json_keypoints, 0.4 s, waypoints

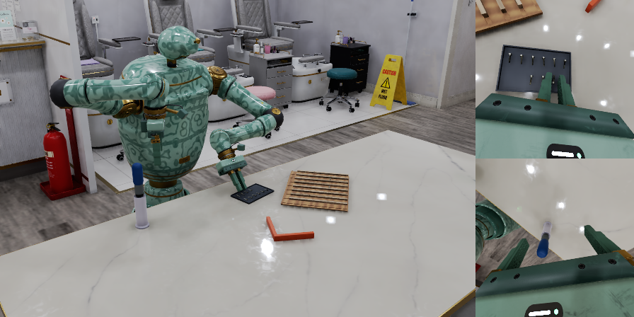R 465 -361 281, 0 0 -100, 76 -65 0, 110. L 465 20 31, 65 -10 -76, -15 -99 0, 13. Base. Camera 1573 -1184 816, -63 68 -38, 73 68 0
{"right": {"points": [465.5, -361.2, 401.3, 415.4, -319.3, 281.6, 514.5, -403.1, 281.1]}, "left": {"points": [386.8, 31.4, 122.1, 462.1, 3.4, 31.4, 466.9, 36.2, 31.4]}, "base": [0.0, 0.0, 0.000]}

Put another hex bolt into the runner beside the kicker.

{"right": {"points": [465.9, -360.4, 401.5, 416.4, -318.5, 281.5, 514.6, -403.3, 281.5]}, "left": {"points": [387.6, 31.7, 110.5, 462.7, 3.2, 19.8, 467.8, 35.9, 19.7]}}
